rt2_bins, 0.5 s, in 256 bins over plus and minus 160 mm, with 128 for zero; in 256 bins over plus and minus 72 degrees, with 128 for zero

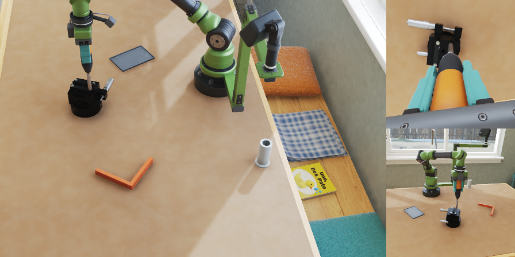R 458 121 249, 0 0 -100, 1 100 0, 36. Camera 364 1585 1354, -13 -70 -70, -99 14 4

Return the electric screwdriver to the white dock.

0 106 180 155 131 130 132 185
